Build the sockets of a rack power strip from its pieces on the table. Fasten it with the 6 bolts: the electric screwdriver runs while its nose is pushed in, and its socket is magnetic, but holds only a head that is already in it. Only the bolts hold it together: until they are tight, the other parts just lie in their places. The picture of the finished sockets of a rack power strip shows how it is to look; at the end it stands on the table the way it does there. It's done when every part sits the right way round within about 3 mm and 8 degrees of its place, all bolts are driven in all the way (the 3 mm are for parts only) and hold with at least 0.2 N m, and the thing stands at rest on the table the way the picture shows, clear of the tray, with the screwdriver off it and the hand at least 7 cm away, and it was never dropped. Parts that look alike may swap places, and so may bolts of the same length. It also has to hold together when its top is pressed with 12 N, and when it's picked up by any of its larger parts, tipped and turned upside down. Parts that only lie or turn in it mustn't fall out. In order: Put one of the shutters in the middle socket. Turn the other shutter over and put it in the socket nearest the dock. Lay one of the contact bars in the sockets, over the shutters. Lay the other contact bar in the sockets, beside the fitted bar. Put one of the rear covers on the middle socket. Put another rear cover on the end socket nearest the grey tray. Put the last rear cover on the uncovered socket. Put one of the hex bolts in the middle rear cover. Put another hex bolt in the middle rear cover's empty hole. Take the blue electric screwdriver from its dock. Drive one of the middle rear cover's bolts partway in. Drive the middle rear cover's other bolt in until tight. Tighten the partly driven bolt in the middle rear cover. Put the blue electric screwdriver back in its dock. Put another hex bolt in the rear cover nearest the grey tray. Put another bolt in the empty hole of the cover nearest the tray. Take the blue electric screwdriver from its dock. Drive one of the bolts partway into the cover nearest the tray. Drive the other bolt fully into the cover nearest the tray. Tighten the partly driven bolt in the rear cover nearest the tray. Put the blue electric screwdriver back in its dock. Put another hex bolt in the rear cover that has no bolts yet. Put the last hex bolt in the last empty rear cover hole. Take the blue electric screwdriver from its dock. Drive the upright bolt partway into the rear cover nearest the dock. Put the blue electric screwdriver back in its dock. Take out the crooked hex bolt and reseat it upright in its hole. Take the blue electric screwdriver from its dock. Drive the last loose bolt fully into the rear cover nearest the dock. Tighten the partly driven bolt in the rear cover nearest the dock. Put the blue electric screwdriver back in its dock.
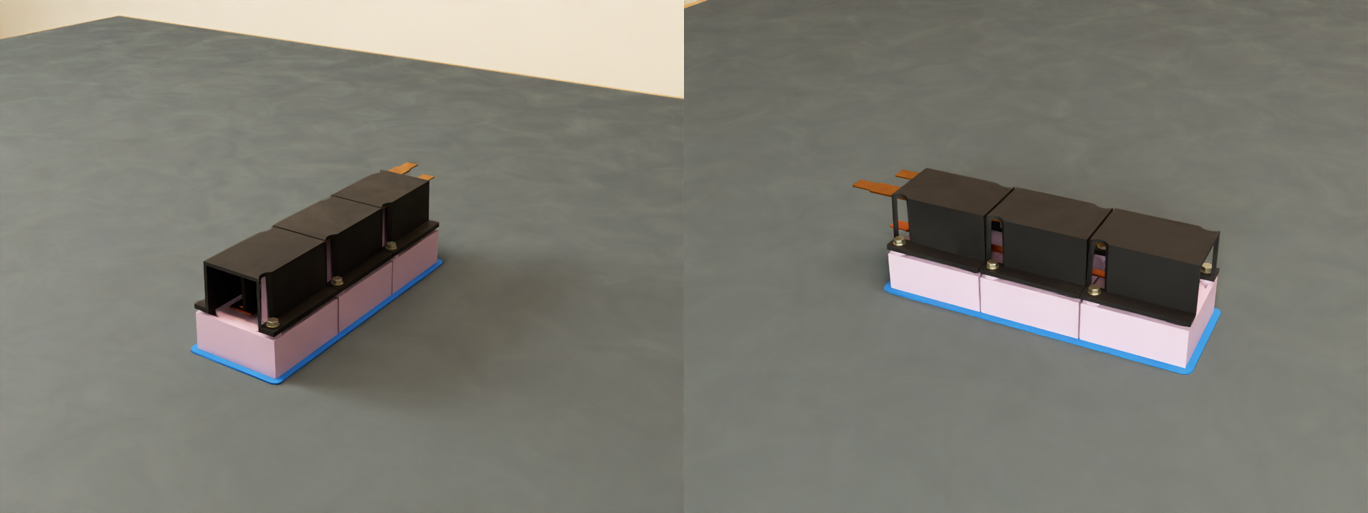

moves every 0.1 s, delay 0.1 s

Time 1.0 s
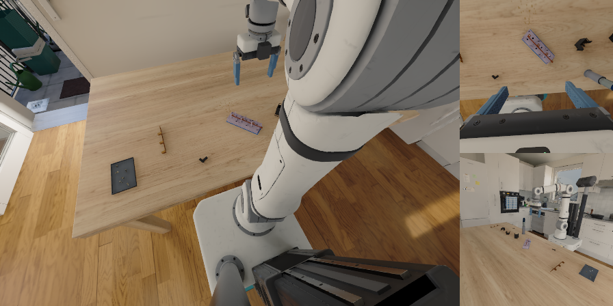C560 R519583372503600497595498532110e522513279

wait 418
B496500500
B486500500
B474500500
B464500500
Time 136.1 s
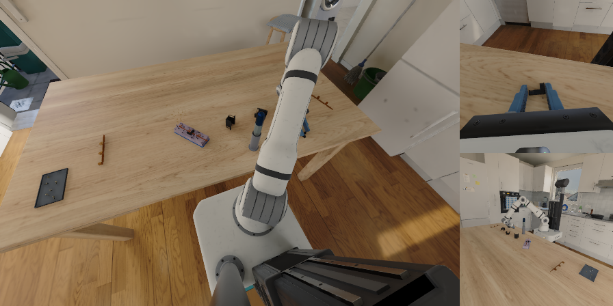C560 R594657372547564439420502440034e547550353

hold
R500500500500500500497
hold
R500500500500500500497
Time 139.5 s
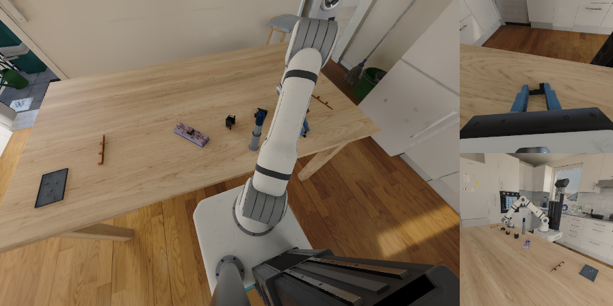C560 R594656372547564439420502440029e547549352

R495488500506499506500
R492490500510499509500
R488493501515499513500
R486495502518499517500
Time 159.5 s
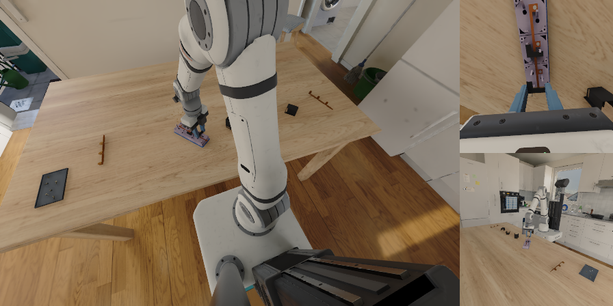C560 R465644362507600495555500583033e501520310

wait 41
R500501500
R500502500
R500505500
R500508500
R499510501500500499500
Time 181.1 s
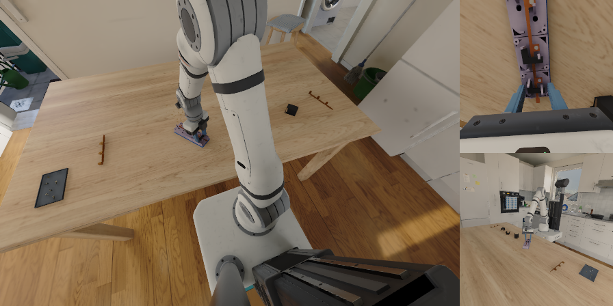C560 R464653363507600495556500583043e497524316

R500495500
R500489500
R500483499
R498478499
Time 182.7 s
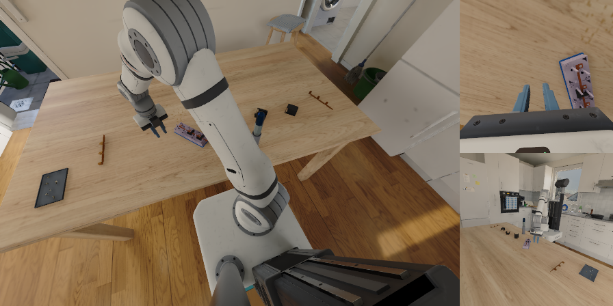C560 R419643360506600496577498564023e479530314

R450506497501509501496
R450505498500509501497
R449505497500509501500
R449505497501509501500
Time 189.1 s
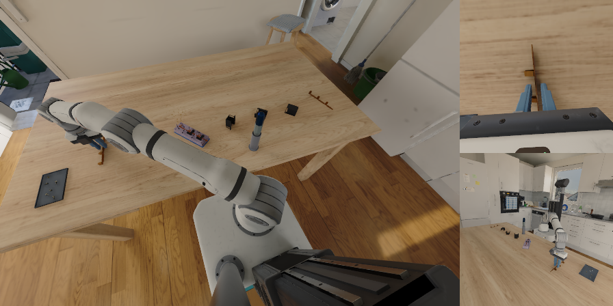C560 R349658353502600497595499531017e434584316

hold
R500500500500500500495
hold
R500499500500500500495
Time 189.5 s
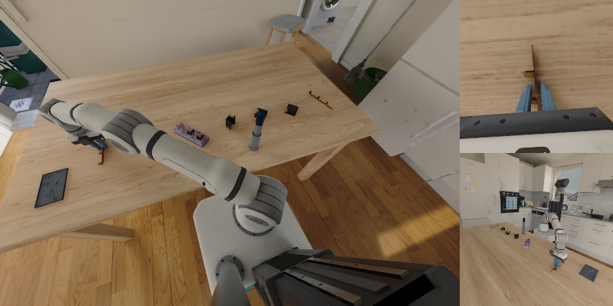C560 R349659353502600497595499531014e434585316

hold
R500500500500500500497
hold
hold
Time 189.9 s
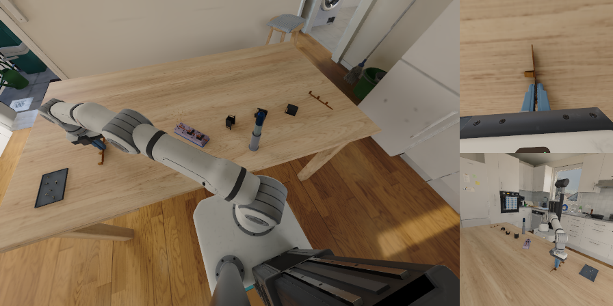C560 R349659353502600497595499531001e434585316

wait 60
R500499500
R500497499
R501492499500501500500
R503488500499502499500
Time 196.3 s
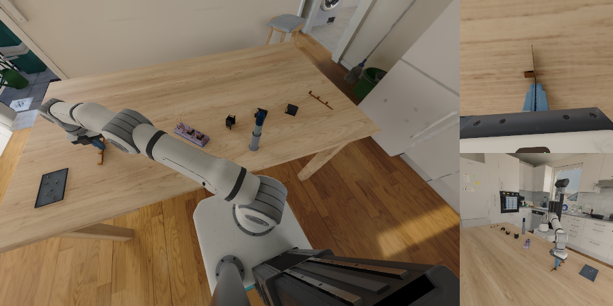C560 R349658353502600497595499531001e434585316

R510485501497505497500
R519485501494509495500
R528484501491514493500
R536485502488518491500
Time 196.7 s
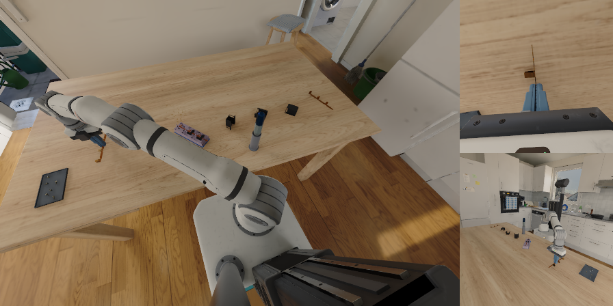C560 R354652353506599491598496522001e435581317

R540487503486520489500
R542487504486521488500
R543488504486521488500
R543489504486521489500
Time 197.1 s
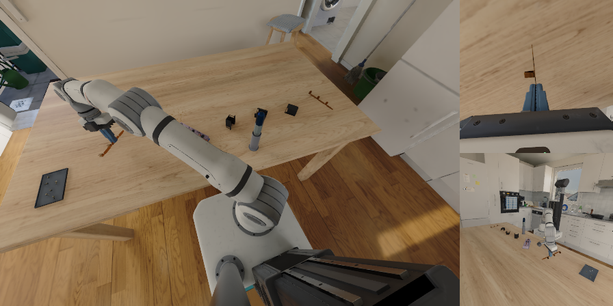C560 R371647355515594469598482494001e441574323

R542489504485521489500
R541490504485521488500
R541490504485521488500
R540491504486521488500
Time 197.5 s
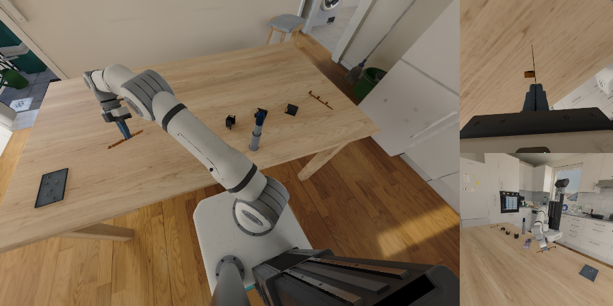C560 R389643356516582445588463471001e450568331

R540490503486522488500
R539491502486521488500
R538491503486521489500
R538493503485521489500
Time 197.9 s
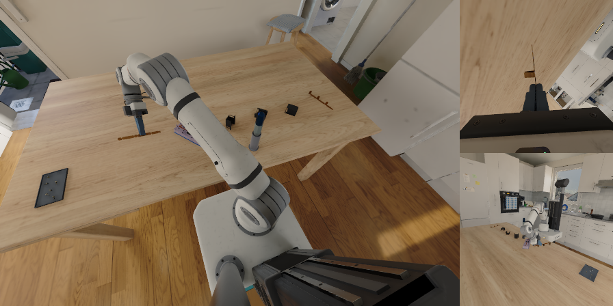C560 R407640357508566426568442456001e460562338

R538494505485521489500
R537494506486521489500
R537494507486521489500
R538496507486521489500
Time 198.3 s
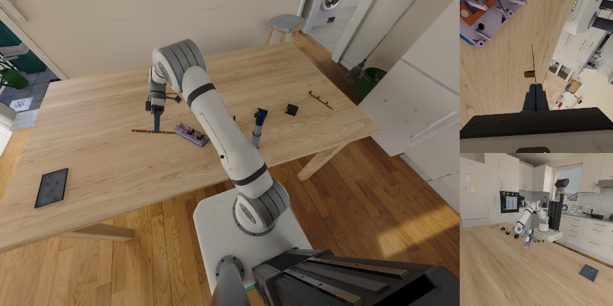C560 R423637359491549413542423452001e471558345

R537497508486520489500
R537497508486520488500
R536498508486521488500
R536500508486521489500
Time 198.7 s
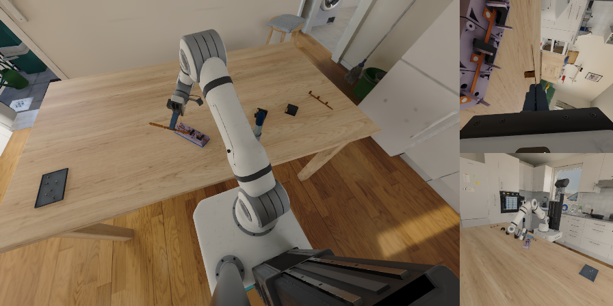C560 R439636362470534411514409461001e484555350

R534501507487519490500
R531503506488518491500
R524506505491514492500
R516509503494509495500
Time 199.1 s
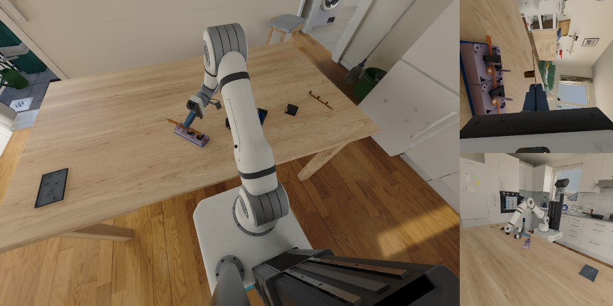C560 R453637364449523417492403478001e497553355

R508508502497504497500
R504505501
R501502500500500500500
R500501500
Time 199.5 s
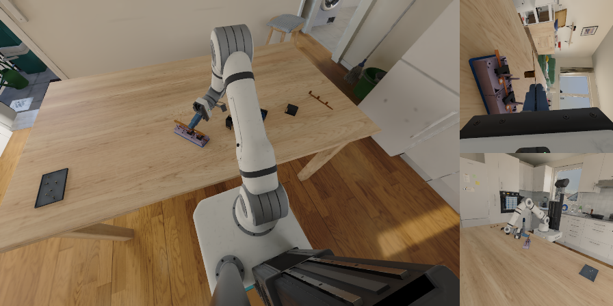C560 R456640365446522419487402483001e501554357

hold
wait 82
R500501499
R500502500
R500504500
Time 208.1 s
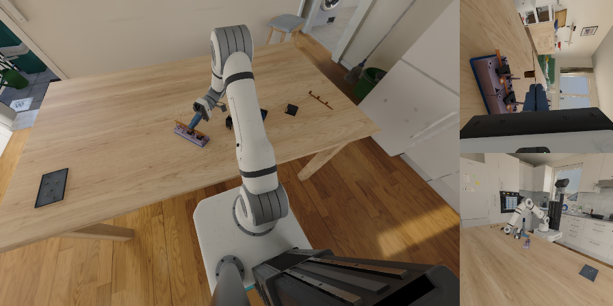C560 R456640365446522419487402483001e501555357

R501506500
R500508500499500500500
R500509500
R499509500
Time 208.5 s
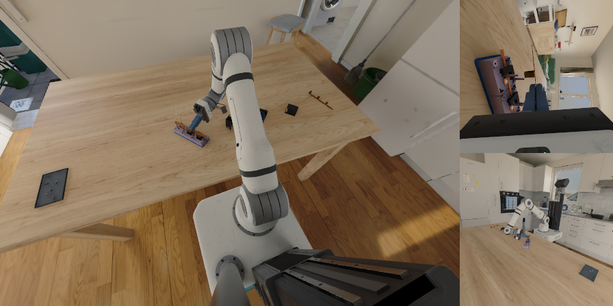C560 R456643365446521419487402483001e500556358

R500508500
R500506500
R500503500500500499500
hold
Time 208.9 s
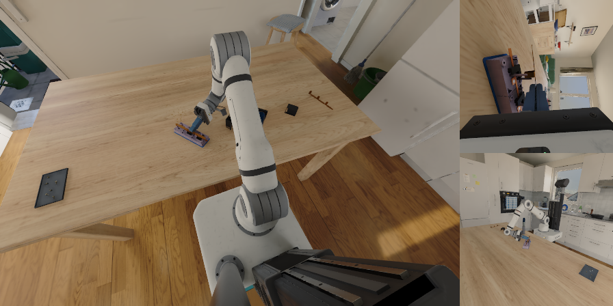C560 R456646365446521419487402484001e500559360

hold
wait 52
R500500500
R499501501
R499502501
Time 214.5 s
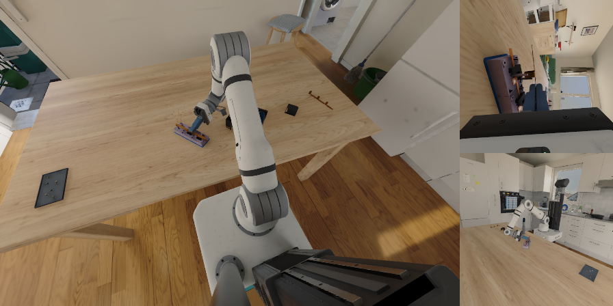C560 R456646365446521419486402483001e500559360

hold
hold
hold
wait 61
R499500501500499500500
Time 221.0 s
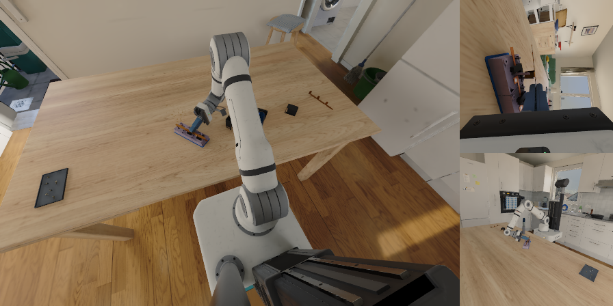C560 R456647365446521419486402483001e499559360

R499501501
hold
hold
hold
hold
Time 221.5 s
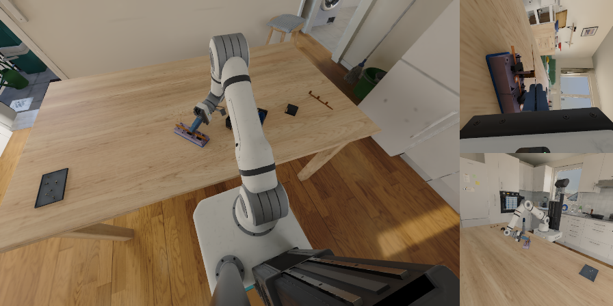C560 R456647366447521418487402483001e499560360

hold
hold
hold
hold
hold
hold
hold
hold
hold
hold
hold
hold
R500499500500500500509
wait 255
R500500499500500500497
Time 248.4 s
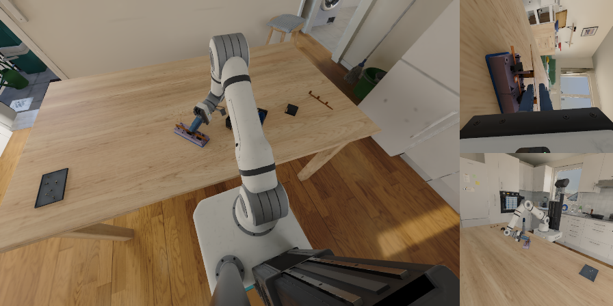C560 R456647366447521418487402483010e499560360

hold
R500500500
R500500500500500500497
hold
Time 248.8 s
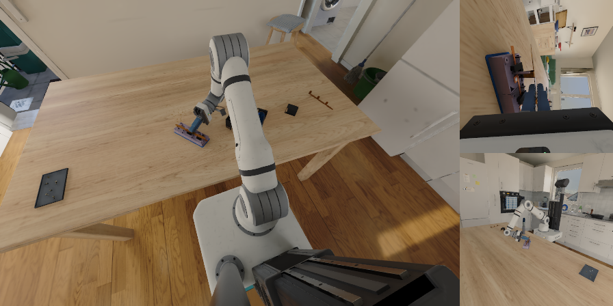C560 R456647365447521418487402483001e499560360

hold
hold
hold
hold
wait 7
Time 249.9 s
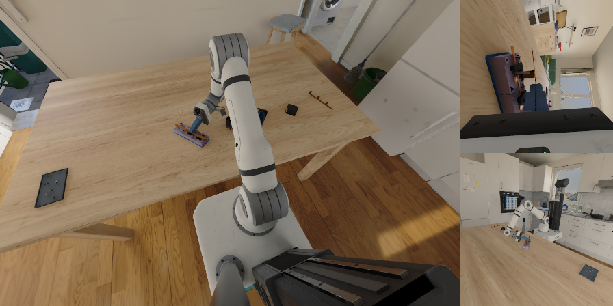C560 R456647365447521418487402483000e499560360

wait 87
R500500500500501501500
R500500501500502501500
R500499501500502501500
R500499500
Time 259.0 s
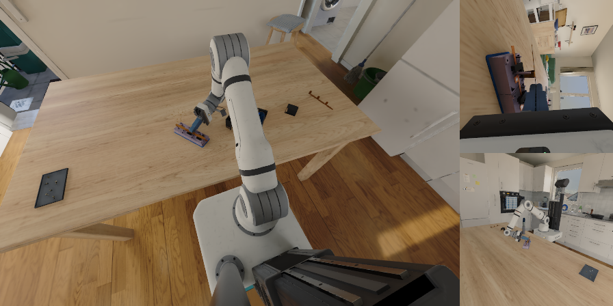C560 R456647366445521419487402484000e499560361

R500500500500501500500
R500500500
hold
hold
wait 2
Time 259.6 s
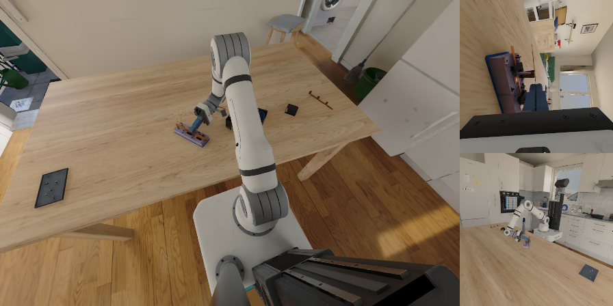C560 R456647366444521420487402484000e500560360

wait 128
R500500500500500500514
R500500500500500500510
hold
hold
hold
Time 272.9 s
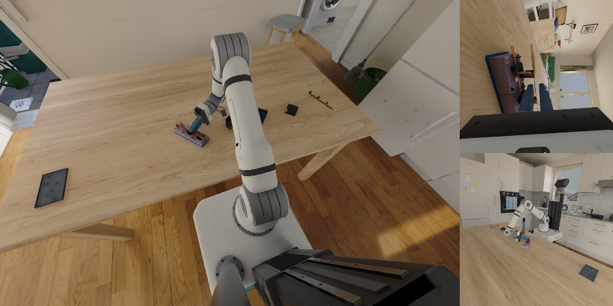C560 R456647366444521420487402484010e500560360

hold
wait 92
R501499501
R502499503
R503499506
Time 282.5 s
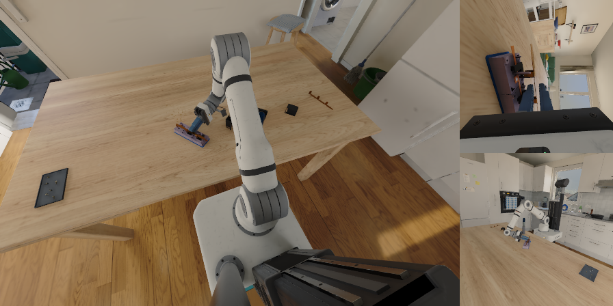C560 R456647366444521420487402484010e500560361

R504499508
R506498510
R507495512
R507491513
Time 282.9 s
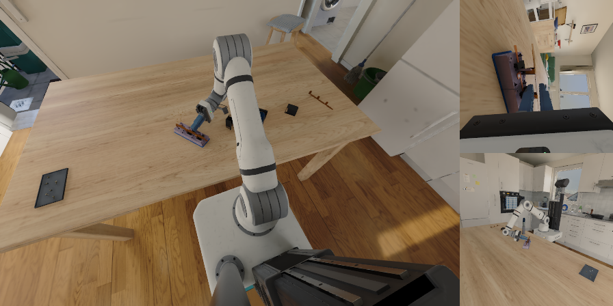C560 R458647370444521420487402484010e501561362

R507485512
R507478510
R510475509501500499500
R516477510502501498500
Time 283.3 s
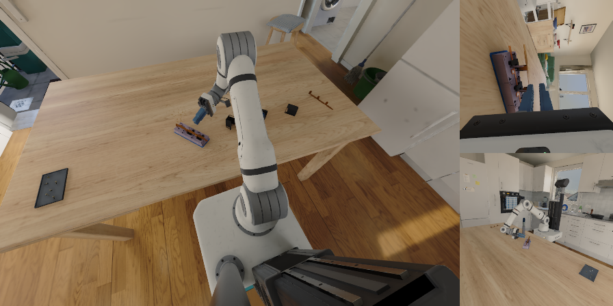C560 R461639375444521420487402484010e504559361

R525484511504501496504
R535493513506502495500
R542501515507503493500
R546505516507503492500
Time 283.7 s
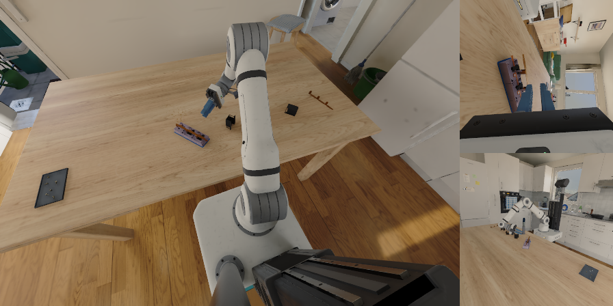C560 R473634380444530423480405477014e511553358

R548506517508503491500
R549506517509503491500
R549505517509502492500
R549506518509502492500
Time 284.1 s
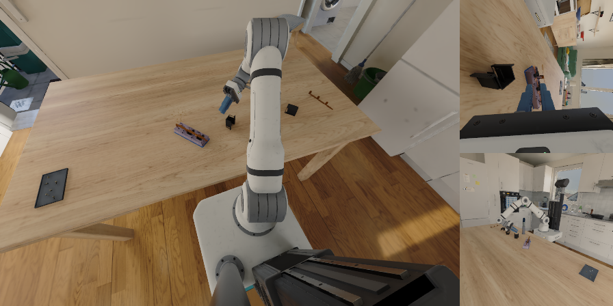C560 R493636387445546430467411468014e521551357

R550507519508503491500
R550507518508503491500
R550507517509503491500
R550507518509503491500
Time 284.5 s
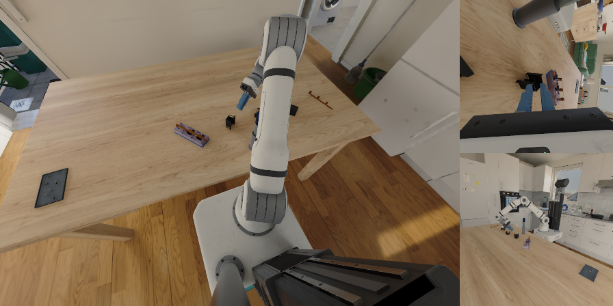C560 R515639394448560439455420459014e531550356

R550506518509503491500
R549507518508503491500
R549507517508503491500
R550507518509502492500
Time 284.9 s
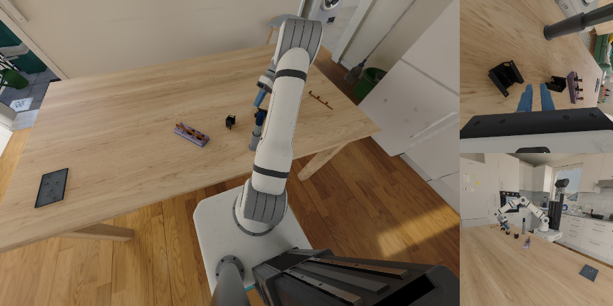C560 R536641402454573450444432453014e540551355

R550506518509502492500
R548506518509503491500
R548507518509503491500
R548506519508503491500
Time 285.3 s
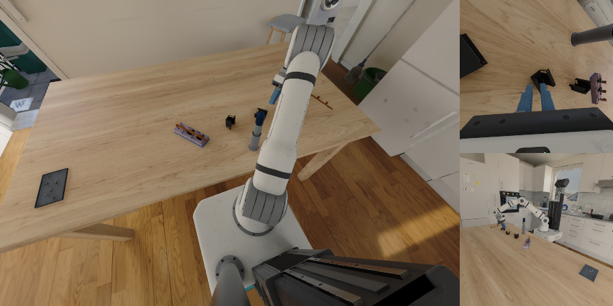C560 R557644409462584462434446447014e548553355

R549506519508503491500
R549506520509503491500
R549506519509503491500
R548505519509503491500
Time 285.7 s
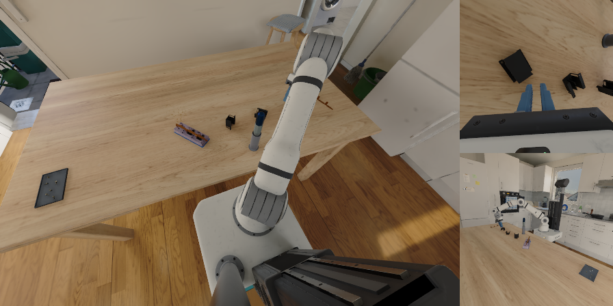C560 R578646417472592474426462445014e556558356

R548505518509503491500
R548504518509503491500
R549504518509503491500
R549505519509503492500
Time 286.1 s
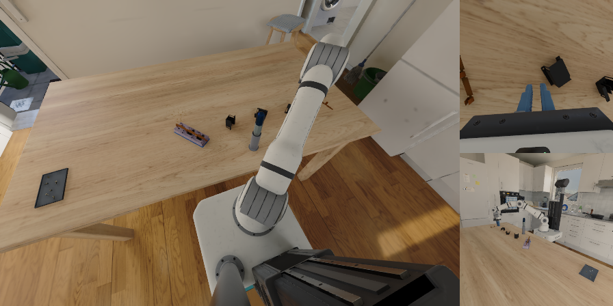C560 R598648425483598487419478445014e563564356

R548505518508503492500
R546505517508503492500
R539503515507502493500
R528502511505502495500
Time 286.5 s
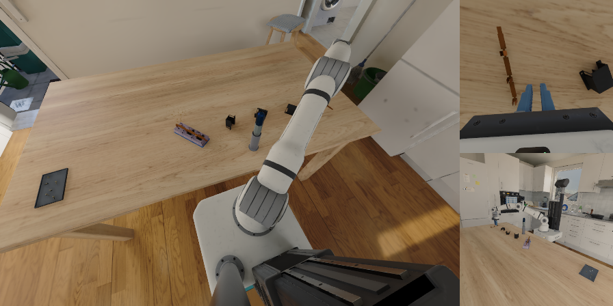C560 R618650432494600499416494447014e571573357

R516502508503501497500
R506501504
R502500501
hold
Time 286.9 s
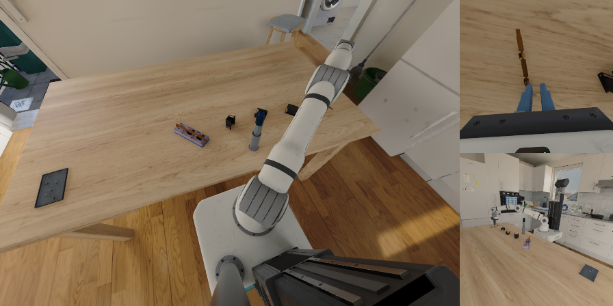C560 R624650434497600502415499448014e574580358

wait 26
R500500499
R500502499
R500505498500499500500
R500509498501498500500
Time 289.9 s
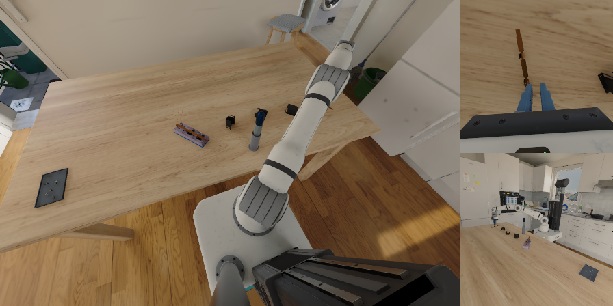C560 R624651434497600502415499447014e574579358

R501510498501497501500
R502509499
R504508501
R505505503
